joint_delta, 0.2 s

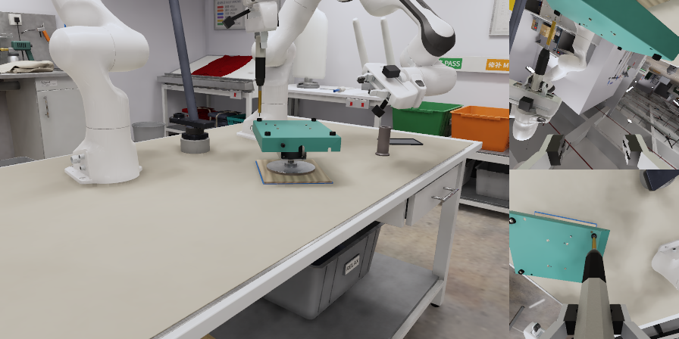R joints 2 -41 54 138 35 67 -21, 258 33 356, 5 8 -100, -83 56 0, 28. L joints -14 31 15 110 57 104 -117, 535 171 248, -54 -84 -5, 77 -47 -43, 55. Camera 1067 -962 345, -61 74 -28, 77 64 2

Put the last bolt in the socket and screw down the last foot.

R500500499499499501500472 L488502512498502509415500
